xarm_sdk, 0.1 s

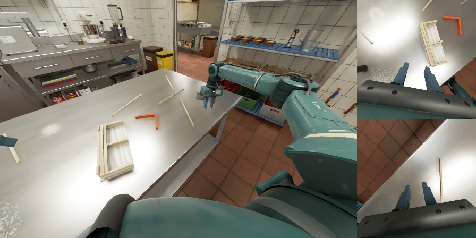R 554 -421 109, 1 1 -100, 13 99 1, 30. L 446 296 281, 38 -19 -90, -43 -90 0, 41. Base. Head -24 42. Camera 106 -34 516, 68 -30 -67, -40 -91 0
right.set_servo_cartesian([553.7, -421.1, 109.4, 179.2, 0.7, 172.4])
right.set_gripper_position(228)
left.set_servo_cartesian([446.3, 296.3, 280.8, 179.7, -25.3, -25.1])
left.set_gripper_position(313)
base.move(0.0, 0.0, 0.0)
head.move(-23.8, 42.1)

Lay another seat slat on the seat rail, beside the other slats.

right.set_servo_cartesian([559.5, -427.9, 100.4, 180.1, 0.0, 170.4])
left.set_servo_cartesian([446.3, 295.9, 280.9, 179.6, -25.1, -24.9])
